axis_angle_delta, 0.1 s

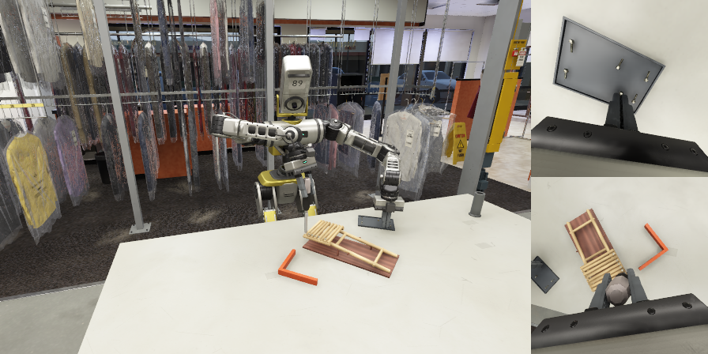R 547 -108 229, 35 17 -92, 42 -91 -1, 27. L 488 268 17, 0 -1 -100, 35 94 -1, 2. Base. Camera 1436 -471 630, -92 22 -34, 24 97 -2

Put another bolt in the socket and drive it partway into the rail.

right position: 0.0 0.0 -0.3; rotation: -0.78 0.63 0.07 0.1; gripper: 0.0
left position: 0.1 -0.7 1.7; rotation: -0.45 0.05 0.89 7.8; gripper: 0.3
base: 0.0 0.0 0.0
